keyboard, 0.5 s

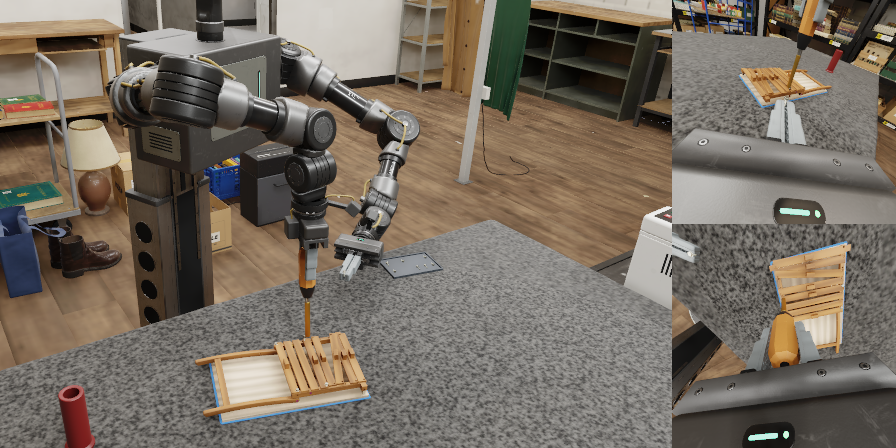R -24 625 1059, 0 100 0, 30 -1 -95, 31. L 59 730 1219, -34 16 -93, -94 0 34, 2. Base. Camera 829, 2 44 90, 100 -5 0

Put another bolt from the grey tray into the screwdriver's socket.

R> x31
